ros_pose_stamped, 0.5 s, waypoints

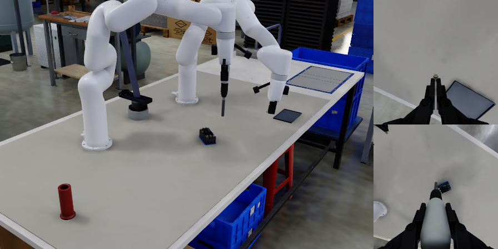R 443 55 295, 3 2 -100, 44 -90 0, 36. L 553 337 74, -7 -8 -99, -52 85 -3, 3. Camera 1234 -1352 788, -52 75 -41, 82 58 2
right_pose: {position: {x: 0.4427, y: 0.0548, z: 0.2954}, orientation: {x: -0.974, y: -0.227, z: -0.019, w: 0.007}}
right_gripper: {position: 0.0362}
left_pose: {position: {x: 0.5529, y: 0.3374, z: 0.0744}, orientation: {x: 0.272, y: -0.961, z: 0.028, w: 0.045}}
left_gripper: {position: 0.0028}

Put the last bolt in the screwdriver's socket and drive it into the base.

right_pose: {position: {x: 0.4424, y: 0.0550, z: 0.2968}, orientation: {x: -0.974, y: -0.227, z: -0.019, w: 0.007}}
right_gripper: {position: 0.0000}
left_pose: {position: {x: 0.5122, y: 0.2225, z: 0.0953}, orientation: {x: 0.343, y: -0.883, z: 0.162, w: 0.277}}
left_gripper: {position: 0.0001}
